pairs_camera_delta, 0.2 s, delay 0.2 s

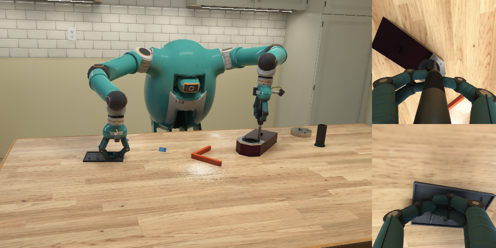R -278 131 1398, -13 92 37, -94 1 -34, 0, tips 0 -5 128, 12 6 129, -12 5 129. L 301 -16 1471, -5 95 31, 4 31 -95, 21, tips 0 21 129, 12 -18 130, -12 -16 130. Base. Camera 527, 4 -96 -28

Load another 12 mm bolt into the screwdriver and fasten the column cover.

R: position x=+0 y=-7 z=-3 thumb thumb_x=+0 thumb_y=+0 thumb_z=+0 index index_x=+0 index_y=+0 index_z=-1 middle middle_x=+0 middle_y=-1 middle_z=-1 | L: position x=+0 y=+8 z=+2 rotation rx=+0.2 ry=+0.0 rz=+0.0 grip=-15 thumb thumb_x=+0 thumb_y=-14 thumb_z=-7 index index_x=+0 index_y=+12 index_z=-6 middle middle_x=+0 middle_y=+12 middle_z=-6 | base forward=+0 left=+0 turn_left=+0.0
